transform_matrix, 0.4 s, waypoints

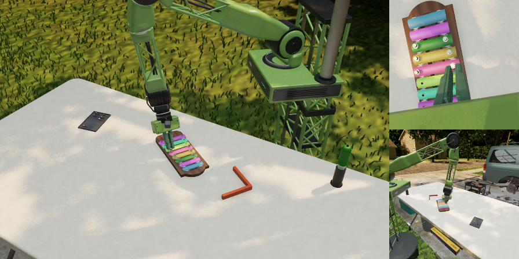R 598 224 32, -13 42 -90, 94 34 2, 8. Base. Camera 732 1566 1123, -14 -80 -59, -99 17 1
matrix: -0.312 0.941 -0.134 0.598 0.843 0.339 0.418 0.224 0.439 0.018 -0.898 0.032; gripper: 0.008
base: 0.000 0.000 0.000

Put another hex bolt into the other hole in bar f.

matrix: -0.313 0.941 -0.132 0.597 0.844 0.339 0.415 0.225 0.435 0.019 -0.900 0.030; gripper: 0.000
